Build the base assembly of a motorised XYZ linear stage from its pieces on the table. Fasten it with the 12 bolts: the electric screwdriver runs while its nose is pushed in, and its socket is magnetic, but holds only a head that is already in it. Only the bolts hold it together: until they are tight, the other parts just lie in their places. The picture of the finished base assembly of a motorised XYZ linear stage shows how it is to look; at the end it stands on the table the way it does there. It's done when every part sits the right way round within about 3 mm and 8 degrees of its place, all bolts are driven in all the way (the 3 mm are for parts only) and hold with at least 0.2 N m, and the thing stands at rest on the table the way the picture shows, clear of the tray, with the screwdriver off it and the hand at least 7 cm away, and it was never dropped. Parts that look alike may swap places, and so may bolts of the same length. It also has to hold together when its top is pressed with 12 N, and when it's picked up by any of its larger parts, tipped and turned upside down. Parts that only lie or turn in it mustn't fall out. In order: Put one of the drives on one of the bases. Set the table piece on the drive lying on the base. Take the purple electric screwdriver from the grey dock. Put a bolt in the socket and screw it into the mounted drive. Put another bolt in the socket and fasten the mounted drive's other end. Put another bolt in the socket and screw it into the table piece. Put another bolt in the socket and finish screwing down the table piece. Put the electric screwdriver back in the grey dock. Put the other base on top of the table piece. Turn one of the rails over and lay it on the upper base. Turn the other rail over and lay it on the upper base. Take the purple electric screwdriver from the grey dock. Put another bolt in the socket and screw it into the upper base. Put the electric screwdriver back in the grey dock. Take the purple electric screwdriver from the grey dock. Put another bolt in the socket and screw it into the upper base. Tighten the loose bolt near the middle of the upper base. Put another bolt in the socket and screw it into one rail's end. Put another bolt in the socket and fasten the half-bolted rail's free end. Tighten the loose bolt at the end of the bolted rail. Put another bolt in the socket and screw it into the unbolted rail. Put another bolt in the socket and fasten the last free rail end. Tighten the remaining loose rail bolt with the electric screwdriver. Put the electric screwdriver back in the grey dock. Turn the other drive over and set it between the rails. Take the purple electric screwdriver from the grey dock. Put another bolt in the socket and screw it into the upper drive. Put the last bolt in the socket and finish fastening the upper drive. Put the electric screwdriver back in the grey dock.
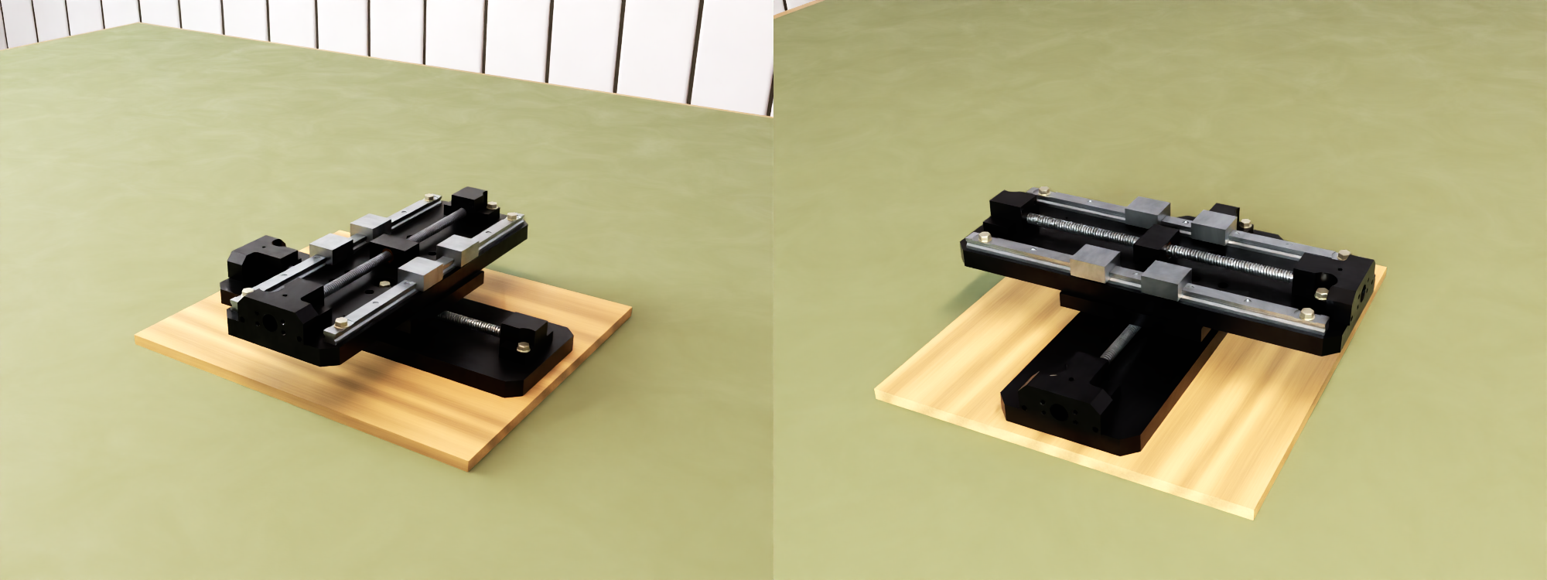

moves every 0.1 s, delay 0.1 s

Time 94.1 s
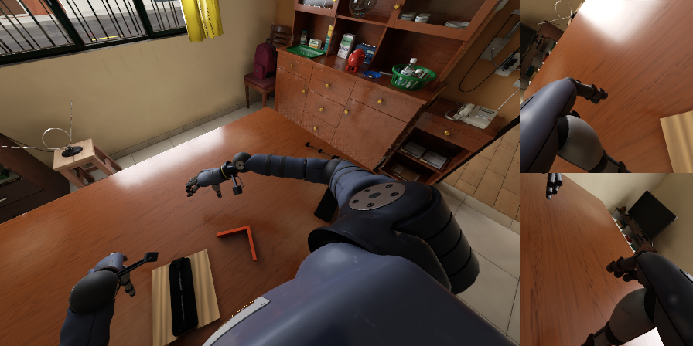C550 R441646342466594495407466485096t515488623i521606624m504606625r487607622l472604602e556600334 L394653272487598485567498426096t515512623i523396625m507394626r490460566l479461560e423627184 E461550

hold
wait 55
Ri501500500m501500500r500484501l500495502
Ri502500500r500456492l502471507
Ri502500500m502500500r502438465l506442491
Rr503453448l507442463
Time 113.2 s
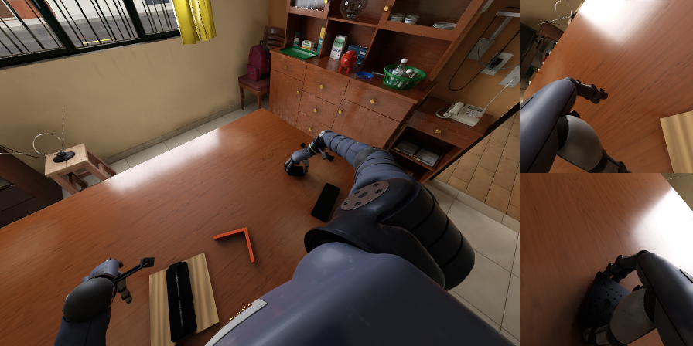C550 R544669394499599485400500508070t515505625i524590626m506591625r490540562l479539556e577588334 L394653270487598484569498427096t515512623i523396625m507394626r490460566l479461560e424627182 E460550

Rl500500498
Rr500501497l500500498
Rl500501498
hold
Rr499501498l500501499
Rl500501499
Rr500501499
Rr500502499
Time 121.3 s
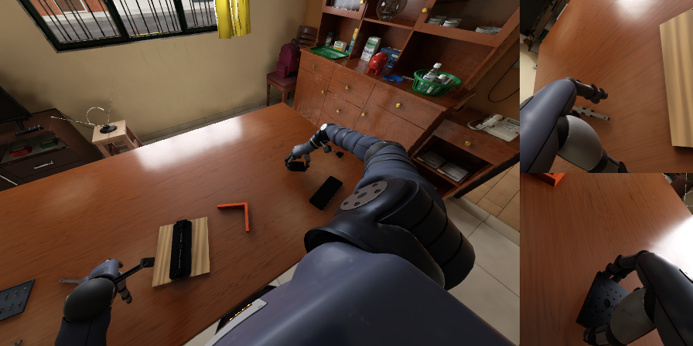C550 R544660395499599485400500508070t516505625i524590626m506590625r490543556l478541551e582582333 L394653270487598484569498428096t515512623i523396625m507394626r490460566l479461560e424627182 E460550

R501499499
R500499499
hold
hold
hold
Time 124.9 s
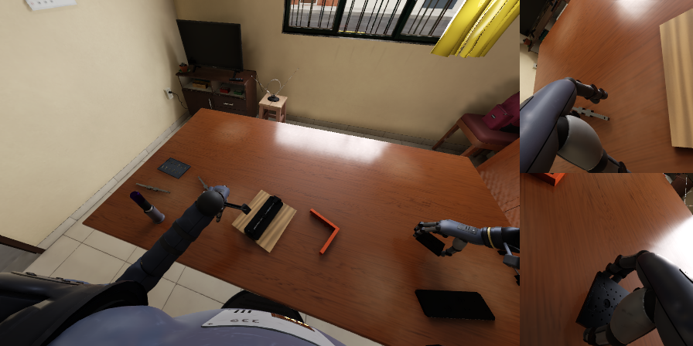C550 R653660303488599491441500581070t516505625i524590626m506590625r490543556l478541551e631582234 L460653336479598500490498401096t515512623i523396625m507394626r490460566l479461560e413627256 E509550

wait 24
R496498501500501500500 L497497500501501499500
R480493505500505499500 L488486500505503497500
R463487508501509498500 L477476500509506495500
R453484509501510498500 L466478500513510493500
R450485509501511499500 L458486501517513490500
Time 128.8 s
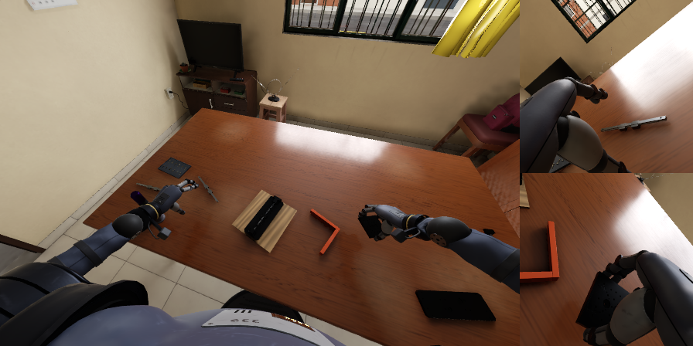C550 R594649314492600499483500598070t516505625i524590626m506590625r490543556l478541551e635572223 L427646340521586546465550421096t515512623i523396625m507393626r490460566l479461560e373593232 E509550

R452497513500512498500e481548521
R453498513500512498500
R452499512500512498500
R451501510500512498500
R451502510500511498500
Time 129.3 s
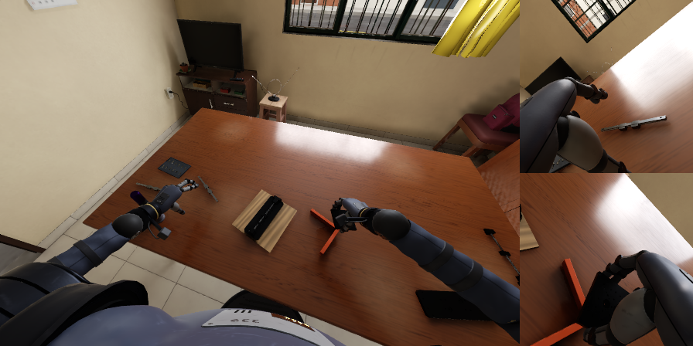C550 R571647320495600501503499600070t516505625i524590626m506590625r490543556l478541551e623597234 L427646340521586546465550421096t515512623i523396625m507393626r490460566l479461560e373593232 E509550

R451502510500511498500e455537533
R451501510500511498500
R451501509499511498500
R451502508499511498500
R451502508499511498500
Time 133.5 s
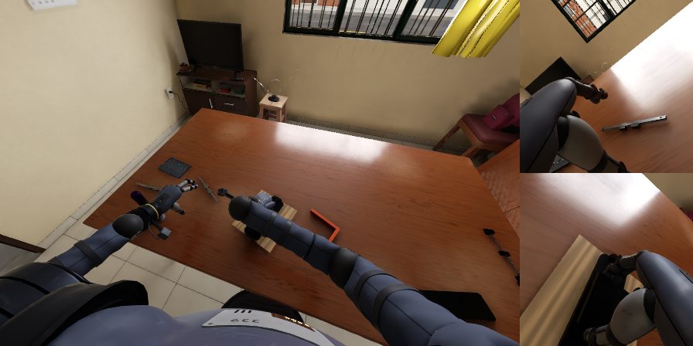C550 R498660334504600499558499582070t515505625i524590626m506590625r490543556l478541551e552619274 L427647340521586546465550421096t515512623i523396625m507393626r490460566l479461560e374593232 E509550

R502506503
R501506501m501488498e503497505
R501505499
R501503499e505496505
R501501499
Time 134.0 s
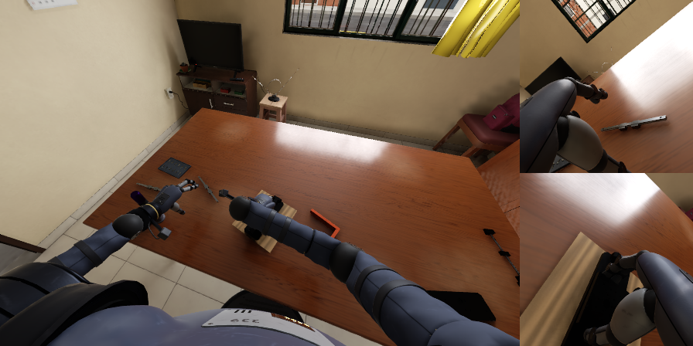C550 R499663334505600498559499581070t515505625i524590626m507590625r490543556l478541551e553617276 L427647340521586546465550421096t515512623i523396625m507393626r490460566l479461560e374593232 E509550

hold
Rt502526498
hold
hold
Rm499488499
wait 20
R501500500
R501500501499500500500e502497504
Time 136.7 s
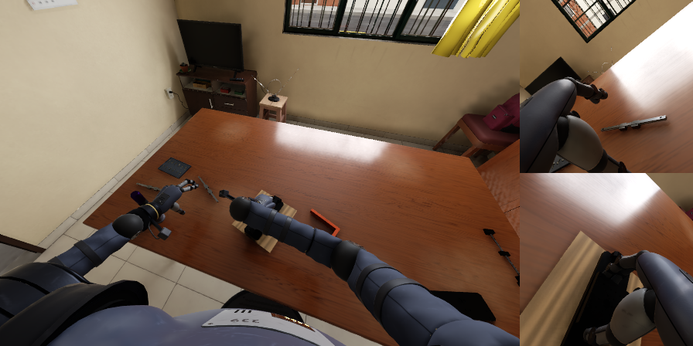C550 R499664334505600498559499581070t515505625i524590626m506590625r490543556l478541551e554616277 L427647340521586546465550421096t515512623i523396625m507393626r490460566l479461560e374593232 E509550

R501501501e503495507
R501501500
Re502497504
R500500499
hold
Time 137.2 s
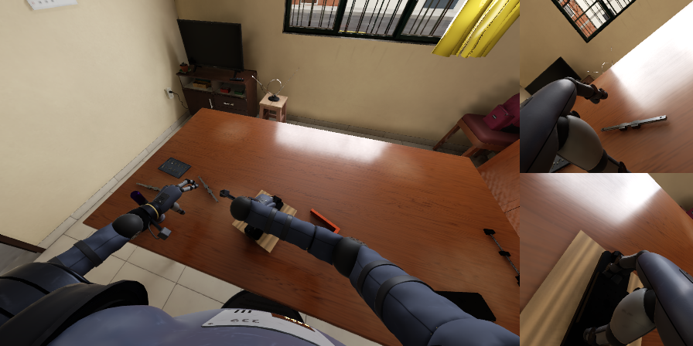C550 R499664334505600497559499581070t515505625i524590626m506590625r490543556l478541551e555615279 L427646340521586546465550421096t515512623i523396625m507393626r490460566l479461560e374593231 E509550

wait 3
Rt501518499i499491500m500491499
Rt500505500i500497500m500497500
Rt500499500i500501500m500501500
Rt500498500i500502500m500503500
Ri500502500m500502500
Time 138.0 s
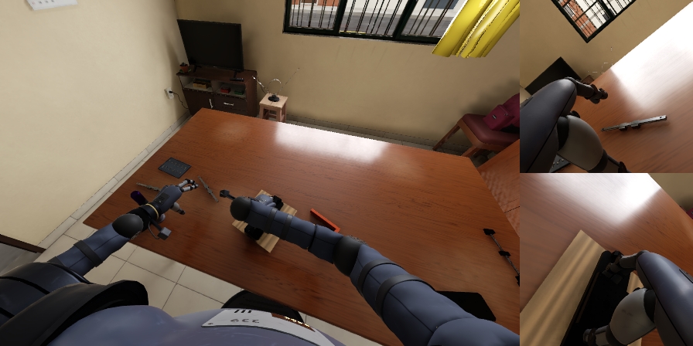C550 R500664334505600497559499581072t515503625i524590626m506591625r490543556l478541551e555614280 L427646340521586546465550421096t515512623i523396625m507393626r490460566l479461560e374593232 E509550

hold
Rt500498500i500503500m500503500
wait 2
Rm500502500r500499501l500500501
Rt500499500i500501500r500498504l500500503
Rt500498500r500499503l500499503
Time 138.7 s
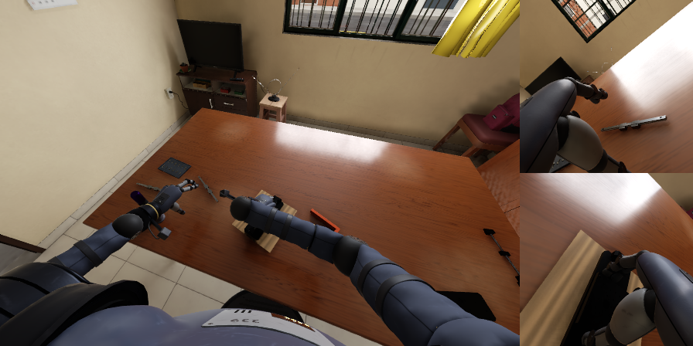C550 R499664334505600497559499581080t515500625i524595626m506595625r490543556l478541551e555614280 L427646340521586546465550421096t515512623i523396625m507393626r490460566l479461560e374593232 E509550

R500498500i500501500r500498506l501498505
R500492500r500499504l500499503e503493507
R500484501t500499500r500500504l500500503e505488512
R500479501r500500502l500500502
R500478500r500500502
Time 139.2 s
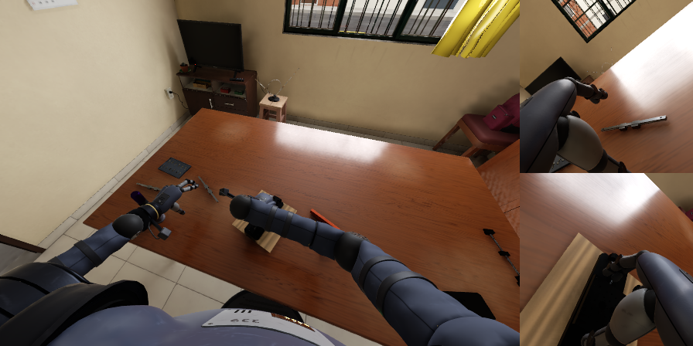C550 R499661335505600497558499581083t515498625i524596626m506596625r490541563l478540557e556612282 L427647340521586546465550421096t515512623i523396625m507393626r490460566l479461560e374593232 E509550

R500482500r500500502
R500488500r500500502l500500501
hold
L500500500
Rl501499501
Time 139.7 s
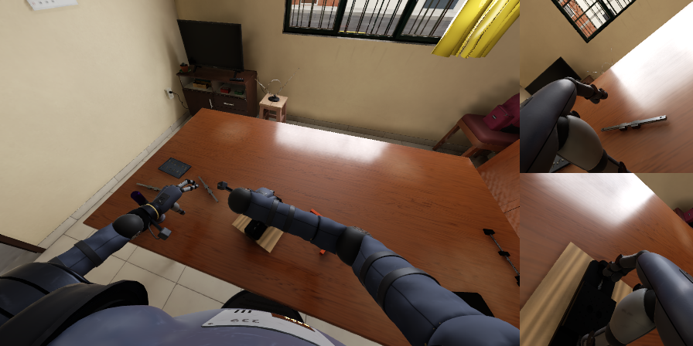C550 R499653335505600497559499581084t515497625i524596626m506596625r490541566l478540559e557610284 L427647340521586546465550421096t515512623i523396625m507393626r490460566l479461560e374593232 E509550

hold
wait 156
R507491501502497499500
R519478504506491497500e528491507
R532476507510485496500
R541483509513481495500
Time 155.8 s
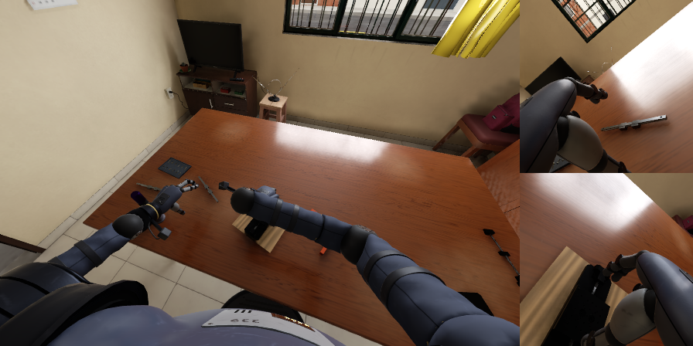C550 R503649336507600501554495584084t515497625i524596626m506596625r490541566l479539560e562609286 L427647340521586546465550421096t515512623i523396625m507393626r490460566l479461560e374593232 E509550

R546491510514479496500
R547496509514479497500e568482483
R547499509515479498500
R547503510515479499500
R544506510514480500500e555478466
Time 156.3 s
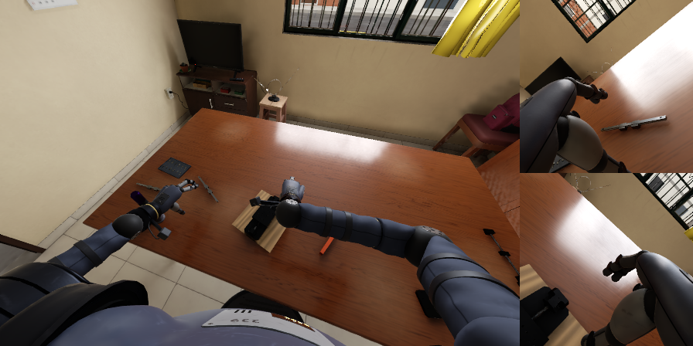C550 R524643341509596527522471593084t515497625i524596626m506596625r490541566l479539560e595600279 L427647340521586546465550421096t515512623i523396625m507393626r490460566l479461560e374593232 E509550

R539507509513482501500
R530507507510486501500
R519506504506491501500
R510503503503495501500
hold
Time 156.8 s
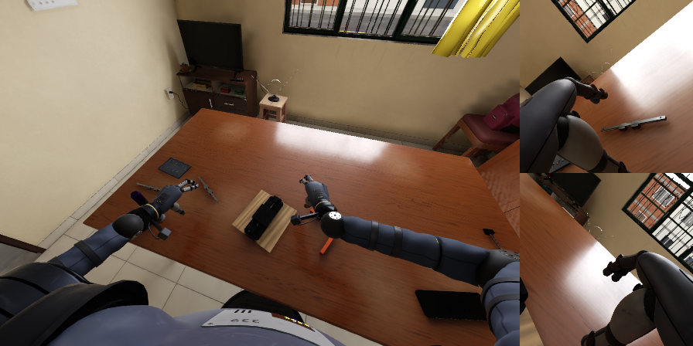C550 R543646347496587549492451587084t515497625i524596626m506596625r490541566l479539560e615592265 L427647340521586546465550421096t515512623i523396625m507393626r490460566l479461560e373593232 E509550

hold
hold
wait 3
B500500499
R502500499 L502500501 B500500494
R507500497501501500500 L507500503500501500500 B500500485
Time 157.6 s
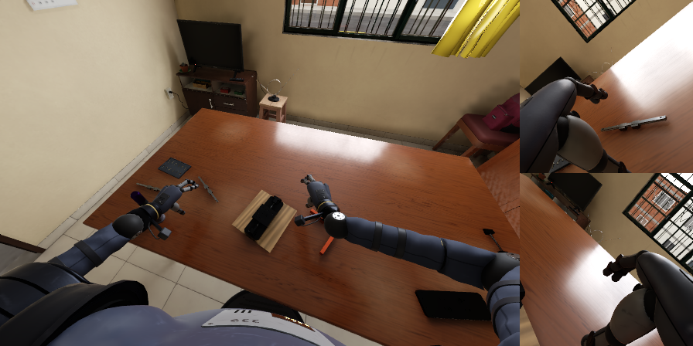C550 R545647347495586550491450586084t515497625i524596626m506596625r490541566l479539560e616592264 L427647340521586546465550421096t515512623i523396625m507393626r490460566l479461560e374593231 E509550

R513500495501503500500 L512500507500503500500 B500500475
R518501493500504500500e508495492 L516499509500504500500 B500500466
R518501493500504500500 L518499509500504500500 B500500458
R517500493500504500500 L517500508500504500500 B500500451
R515499492500504500500 L516500507500504500500 B500500444
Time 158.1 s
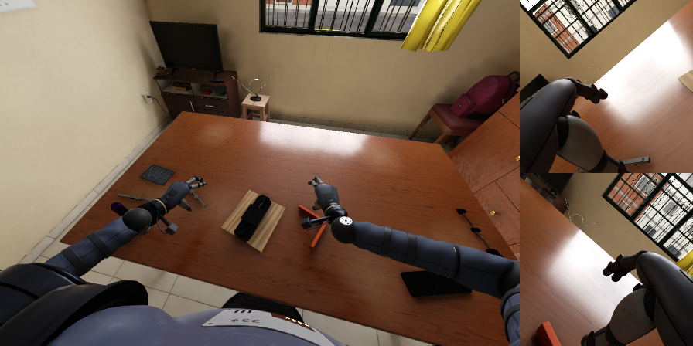C550 R552646344498586551495449586084t515497625i524596626m506596625r490541566l479539560e619590262 L435647344523586545460550423096t515512623i523396625m507393626r490460566l479461560e374595235 E509550

R515500492500504500500 L515499506500503500500 B499500437
R514500493500503500500 L514499506500503500500 B499500431
R513500493500503500500 L513499505500503500500 B499500426
R511500494 L512499505500503500500 B500500423
R509500495500502500500 L509500504 B500500420
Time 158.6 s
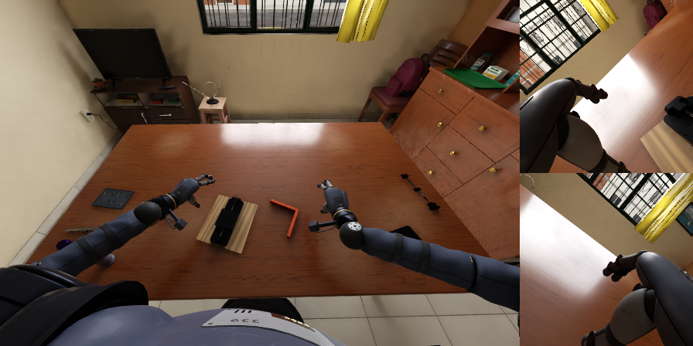C550 R560646341501586551501449586084t515497625i524596626m506596625r490541566l479539560e622588258 L442647347526586543456550426096t515512623i523396625m507393626r490460566l479461560e374596242 E509550

R507500496500502500500 L507500503500501500500 B499500418
R505500497 L506500501500501500500 B499500417
R503499497 L504499501500501500500 B499500416
R502500499e501497502 B499500418
R500500501 L500500500 B499500420
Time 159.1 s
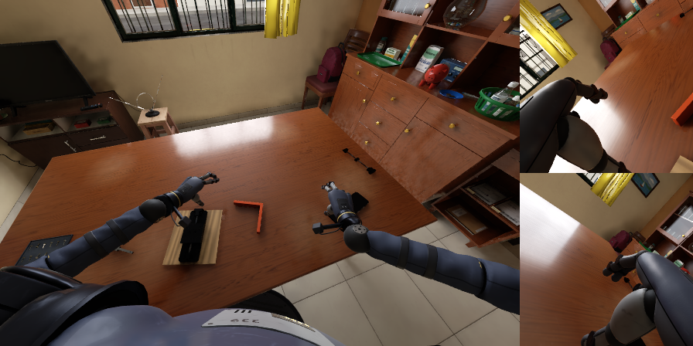C550 R563646339502586551503449586084t515497625i524596626m506596625r490541566l479539560e624587252 L445647349527587542454550426096t515512623i523396625m507393626r490460566l479461560e375597249 E509550

R498500501 L497500499 B499499423
R495500502 L495499498500499500500 B499499426
R493500503500499500500 L493500496 B499499432
R492499504500498500500 L492500495500498500500 B499499438
R490499505500497500500 L489500496500497500500 B499499444
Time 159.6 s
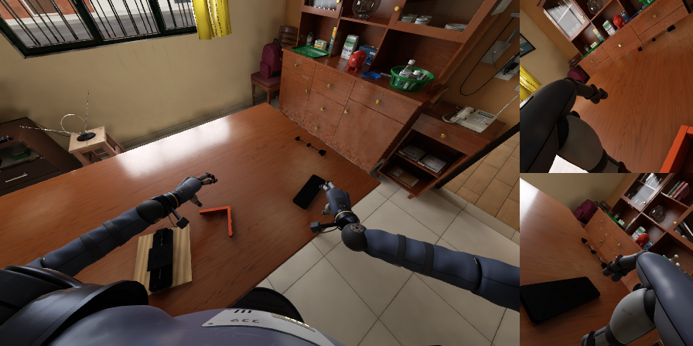C550 R560646340502586551502449586084t515497625i524596626m506596625r490541566l479539560e623587257 L443646348526587542455550426096t515512623i523396625m507393626r490460566l479461560e374596245 E509550

R488499506500497500500 L488500495500497500500 B500499451
R487500507500497500500 L486500494500497500500 B500499459
R485500508500497500500 L485500493500497500500 B499499468
R483500508500496500500 L483500492500496500500 B499499477
R483499507500496500500 L483500491500496500500 B499499485
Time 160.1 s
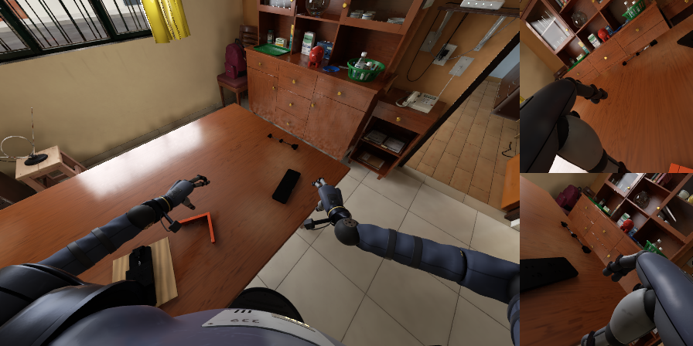C550 R553646344499586550497449586084t515497625i524596626m506596625r490541566l479539560e620589259 L436646344524587544459550423096t515512623i523396625m507393626r490460566l479461560e373595240 E509550

R483500507500496500500e492502512 L483500491500496500500
R484500507500496500500 L484501492500496500500 B496499499
R487500505500497500500 L487501493500497500500 B491499500
R492499502 L492500495 B484499498
R498498498 L498498497 B477499495
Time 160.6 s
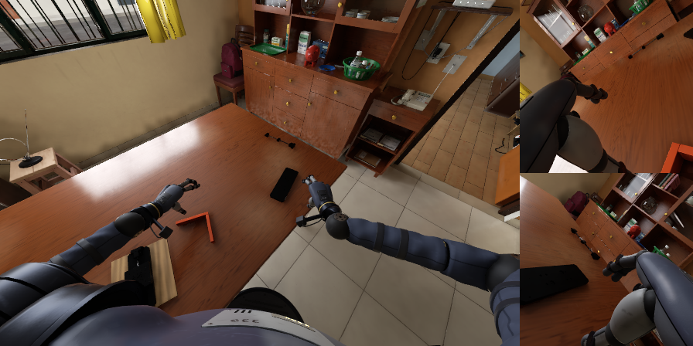C550 R545647347495586550491450586084t515497625i524596626m506596625r490541566l479539560e617591263 L428647340521587545464550421096t515512623i523396625m507393626r490460566l479461560e374593233 E509550

R502499497 L502499499 B471500492
R505500496500501500500 L505499501501501500500 B465500488
R506500497 L506499502 B459501488
L503499501 B453501489
B448501490
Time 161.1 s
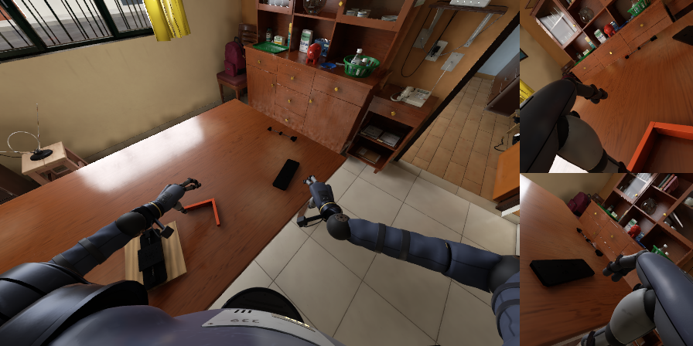C550 R547647346496587550492450586084t515497625i524596626m506596625r490541566l479539560e618591265 L430647341521587545464550421096t515512623i523396625m507393626r490460566l479461560e374594235 E509550

R498498499 L498500498 B444502491
R497499500 L497500498 B440502492
R497500501 L497499499 B436502494
R496500501 L496500498500499500500 B432502496
R496499500501499500500 L496499498 B430502496
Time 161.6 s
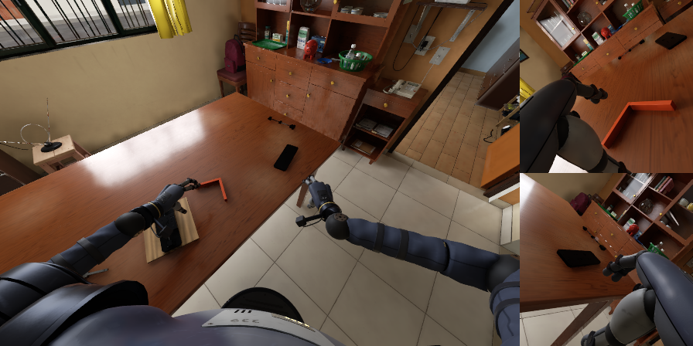C550 R546647347496587550492450586084t515497625i524596626m506596625r490541566l479539560e618591266 L428647341521587545464550421096t515512623i523396625m507393626r490460566l479461560e374593236 E509550

R497499500 L497499497 B428502498
R497500501 L497499498 B427502500
R497500501 L497500499500499500500 B426502501
R497499501500499500500 L497500499 B426502502
R497499500 L498500498 B426501503
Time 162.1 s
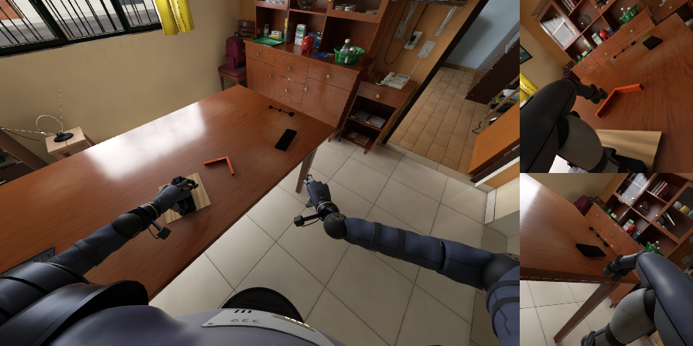C550 R544647347495586551491449586084t515497625i524596626m506596625r490541566l479539560e617592268 L427647340521587546465550421096t515512623i523396625m507393626r490460566l479461560e374593236 E509550

R498500500 L498500498 B428501504
B430501503
R501500501 L501500501 B432501502
B434501502
R501500500 B438501502
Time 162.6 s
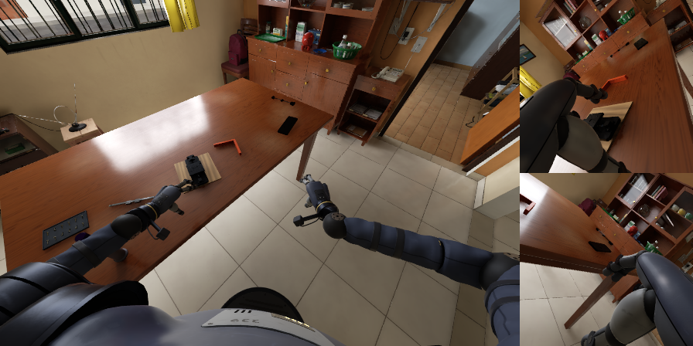C550 R544646348495586551490449586084t515497625i524596626m506596625r490541566l479539560e617592268 L426646340521586546465550421096t515512623i523396625m507393626r490460566l479461560e374593235 E509550

B442501502
B447501502
B452500502
B457500503
B462500502
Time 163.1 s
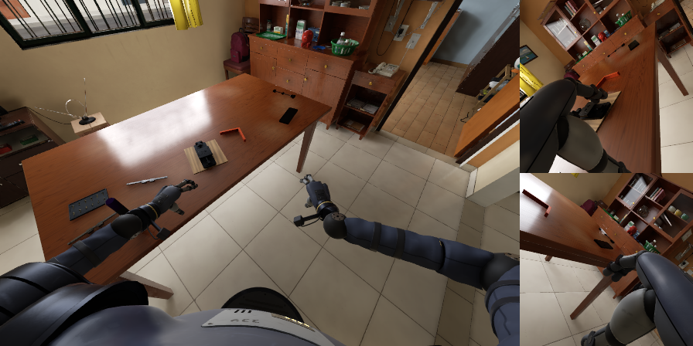C550 R544646348495586551490449585084t515497625i524596626m506596625r490541566l479539560e617592266 L427646340521586546465550421096t515512623i523396625m507393626r490460566l479461560e374593234 E509550

R501500501 B469500502
L501501501 B475500502
B482500501
R501501501 L501501502 B488500501
hold
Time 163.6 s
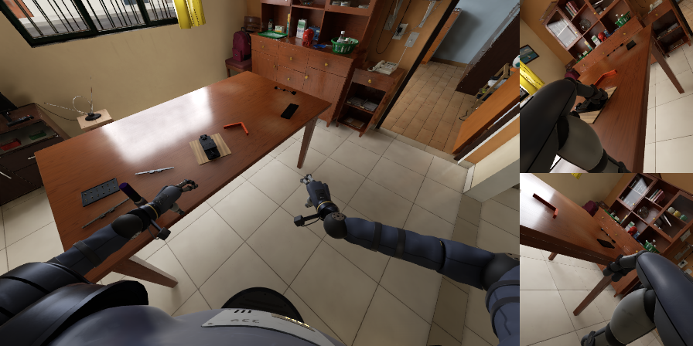C550 R544646348495586551490449585084t515497625i524596626m506596625r490541566l479539560e616592265 L427647340521586546465550421096t515512623i523396625m507393626r490460566l479461560e374593232 E509550

B499500503
R498501502 L498500499 B501500509
R492501504499498500500 L493500496500498500500 B500500518
R486500505500497500500e493500511 L487500492500497500500 B500500528
R482499505500496500500 L484500489500496500500 B500500537
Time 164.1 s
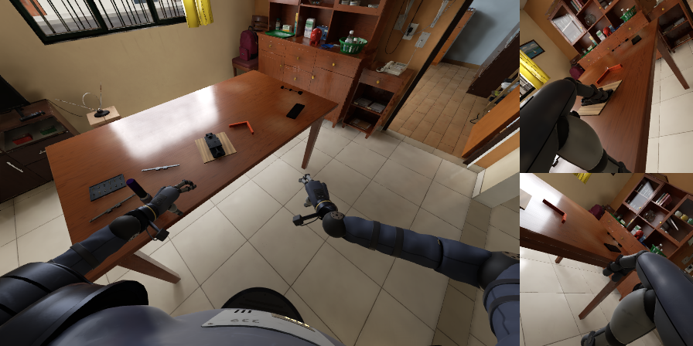C550 R543647348494586550490450586084t515497625i524596626m506596625r490541566l479539560e615592264 L425646339520587546466550420096t515512623i523396625m507393626r490460566l479461560e373592229 E509550

R481499506500496500500 L483500489500496500500 B500500546
R481500506500496500500 L484500490500496500500 B500500553
R483500505500496500500 L485500490500496500500 B500500560
R485500504500497500500 L486500490500496500500 B500500566
R486499503500497500500 L488500491500497500500 B500500571
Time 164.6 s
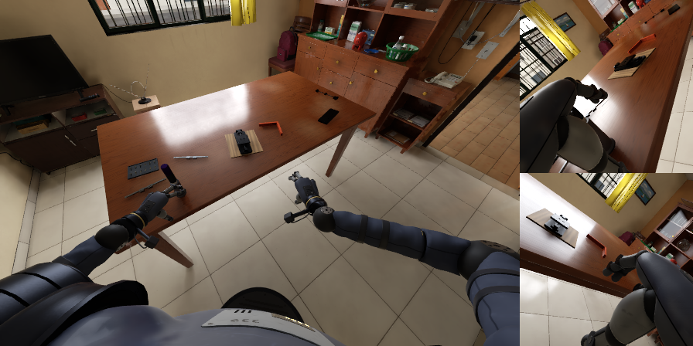C550 R532647351490586550483449585084t515497625i524596626m506596625r490541566l479539560e612593267 L416646333516587547472550418096t515512623i523396625m507393626r490460566l479461560e375590224 E509550

R487499502500497500500 L489500492500497500500 B500500575
R490500503500498500500e494499508 L491500494 B500500579
R491500502500498500500 L493500494500498500500 B500500582
R493500502 L494501495500498500500 B500500583
R495500500500499500500 L496500497 B499500583
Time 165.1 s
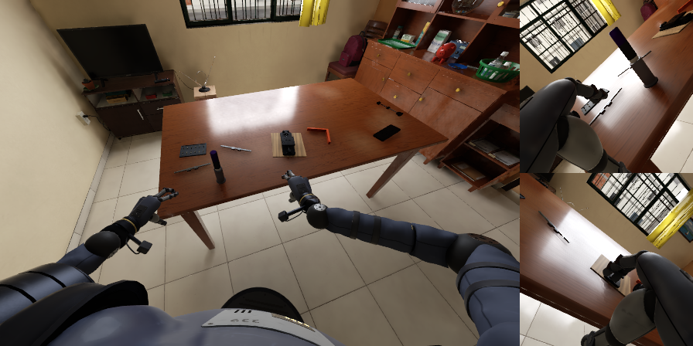C550 R526646353488586549479450584084t515497625i524596626m506596625r490541566l479539560e609594270 L411647329514587548476550417096t515512623i523396625m507393626r490460566l479461560e375588220 E509550

R497499500 L498499498 B499500583
B500500582
R501500500 L501500500 B500500580
R504501499 L503500503 B500500576
R507500498500501500500 L505500504500501500500 B500500572
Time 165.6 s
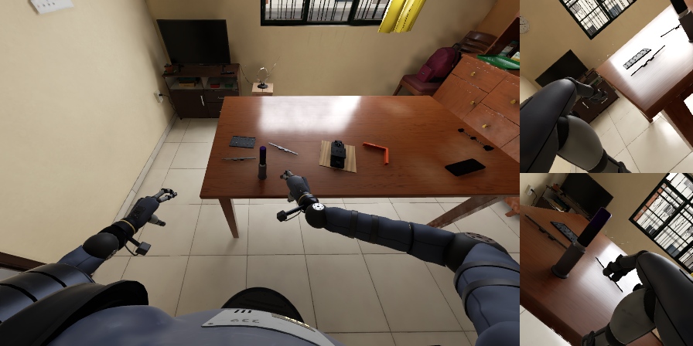C550 R526647353488586549479450584084t515497625i524596626m506596625r490541566l479539560e608594271 L411647329514587548477550417096t515512623i523396625m507393626r490460566l479461560e376588218 E509550

R508499497500502500500 L507500505500502500500 B500500566
R510500498500502500500 L509500506500502500500 B500501560
R512500497500503500500 L510500507500502500500 B500501553
R514500497500503500500 L511499508500503500500 B499501546
R515500496500503500500 L513500509500504500500 B499501538
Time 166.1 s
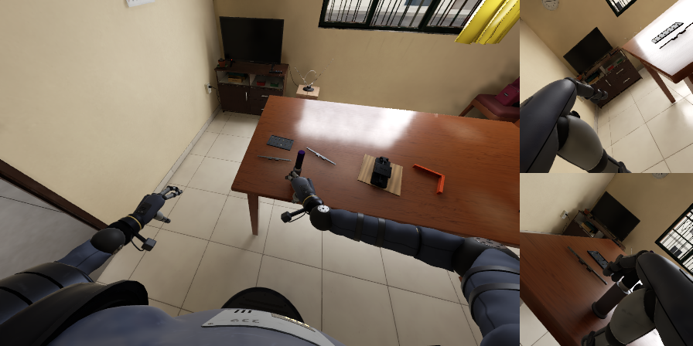C550 R531646351490586549482450585084t515497625i524596626m506596625r490541566l479539560e610594270 L415647332516586548474550418096t515512623i523396625m507393626r490460566l479461560e376590221 E509550

R516500495500503500500e508496493 L514499509500504500500 B500501530
R517500494500504500500 L515500510500503500500 B500501521
R518500495500504500500 L516500511500504500500 B500501512
R519501494500504500500 L517499510500504500500
R517500494500504500500 L515499509500504500500
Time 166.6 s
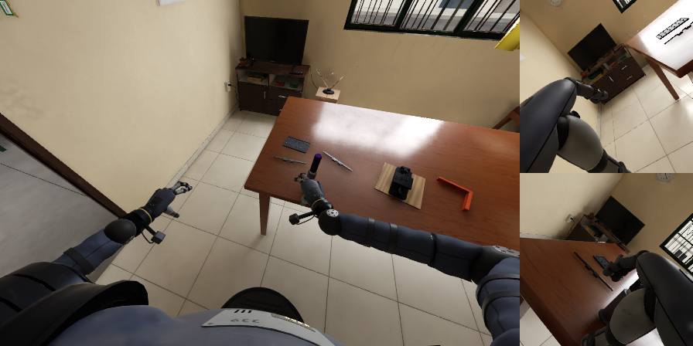C550 R539646349493586550487450585084t515497625i524596626m506596625r490541566l479539560e614592267 L422647337519586547469550419096t515512623i523396625m507393626r490460566l479461560e374592226 E509550

R512500495500503500500 L512500507
R507500497 L507500504500502500500
hold
hold
R500500500
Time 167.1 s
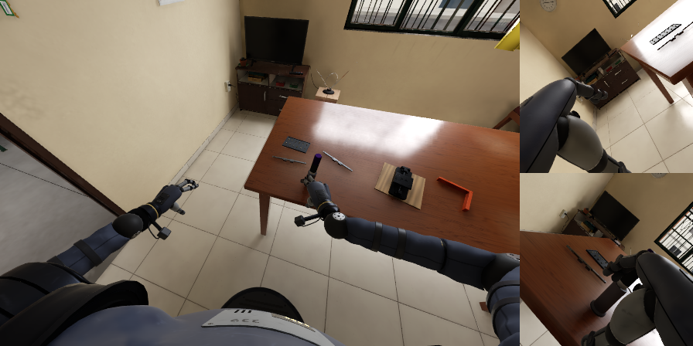C550 R544647347495586550490450586084t515497625i524596626m506596625r490541566l479539560e617592264 L427647340521587546465550421096t515512623i523396625m507393626r490460566l479461560e373593232 E509550

hold
hold
hold
B500500500
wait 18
Rt502501500
Rt524509500i499496498m500498499r500500502
Rt548540492i499490491m499495495r499503513l499500503
Rt553568474i499486484m499491490r498513526l496507514
Rt527583457i500487483m499492489r496526532l493518525
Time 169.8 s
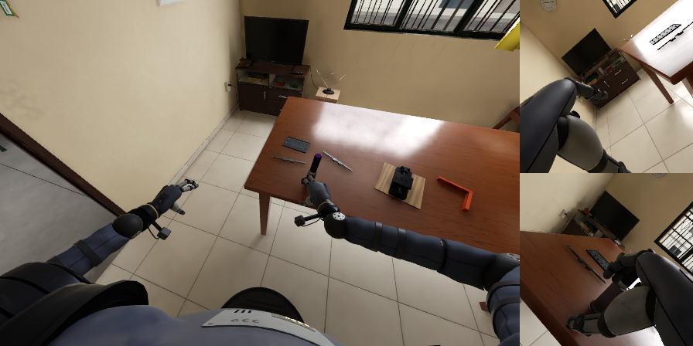C550 R544647347495586550490450586055t552519623i523587620m506592622r490542574l478539562e616592264 L427647340521587546465550421096t515512623i523396625m507393626r490460566l479461560e373593232 E509550

Rt504561462i500497489m499496493r498530525l492524525
Rt491533479i500501495m500497495l493523516
Rt493512492i500502498r500512505l495513505
Rt495504499r500508502l498507502
Rt497502499r500505501
